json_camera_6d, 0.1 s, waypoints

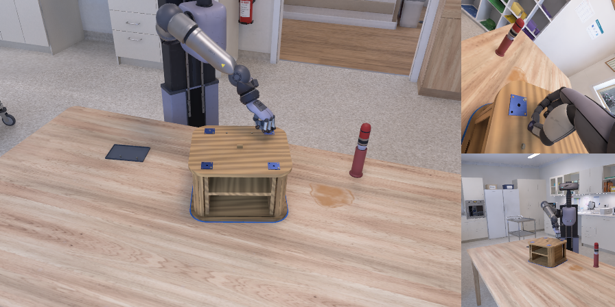R 109 -68 1381, -1 83 56, 78 36 -51, 0, tips 15 34 90, 16 45 91, 6 37 58, -9 34 52. Base. Camera 912, 1 -83 -56
{"arm": {"position": [0.109, -0.068, 1.381], "rotation": [0.626, -0.431, 0.650, 0.780, 0.358, -0.513], "gripper": 0.000, "thumb": [0.015, 0.034, 0.090], "index": [0.016, 0.045, 0.091], "middle": [0.006, 0.037, 0.058], "ring": [-0.009, 0.034, 0.052]}, "base": [0.000, 0.000, 0.000]}

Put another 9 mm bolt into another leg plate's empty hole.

{"arm": {"position": [0.111, -0.069, 1.383], "rotation": [0.619, -0.435, 0.654, 0.785, 0.354, -0.508], "gripper": 0.000, "thumb": [0.015, 0.035, 0.090], "index": [0.016, 0.044, 0.090], "middle": [0.006, 0.037, 0.058], "ring": [-0.009, 0.034, 0.052]}, "base": [0.000, 0.000, 0.001]}
